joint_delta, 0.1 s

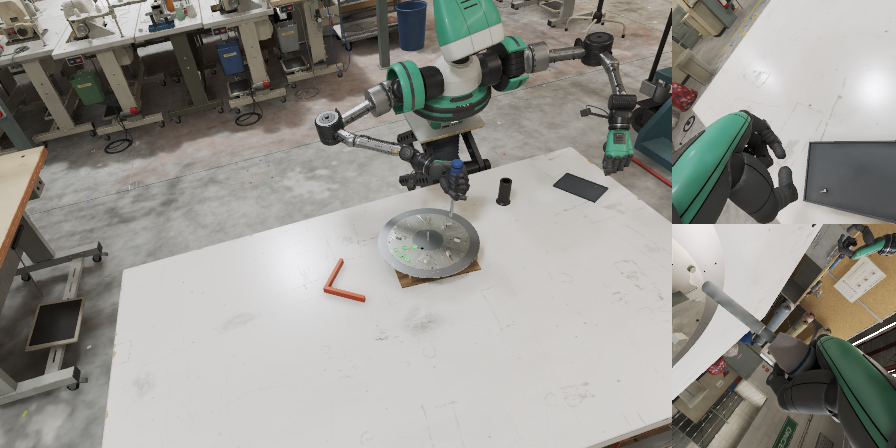R joints 45 80 -38 124 38 -13 -54, 605 -236 195, 99 -10 -8, 8 98 -19, 0, tips 35 64 103, 20 37 69, 5 36 69, -9 32 64, -22 30 62. L joints 124 75 -115 105 95 -46 -3, 561 300 88, 0 0 -100, -86 51 0, 2, tips 17 -34 106, 18 -60 108, 6 -43 74, -10 -41 65, -21 -39 60. Torso joints 153. Base. Camera 1562 -770 1064, -75 12 -66, 26 96 -13

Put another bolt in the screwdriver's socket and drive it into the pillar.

R492508507499502513517500t499502499i500506487m500507488r499510492l501509486 L500500500500500500500501t500500500i500500499m500500500r500500500l500500499 B500500500
